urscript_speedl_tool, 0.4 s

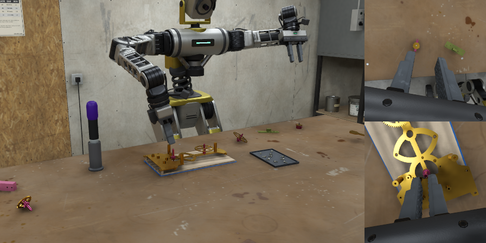R -39 364 1158, 25 96 7, 25 0 -97, 10. L 484 154 1618, 10 91 -41, -97 0 -23, 30. Base. Camera 450, 0 25 97, 100 1 0

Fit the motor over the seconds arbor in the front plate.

speedl(in_tool([0.019, -0.001, -0.055, 0.00, -0.01, 0.00]), a=5) # right
rq_move(139) # right
speedl(in_tool([0.000, 0.000, 0.000, 0.00, 0.00, 0.00]), a=5) # left
rq_move(186) # left
set_base([0.000, 0.000, 0.000])
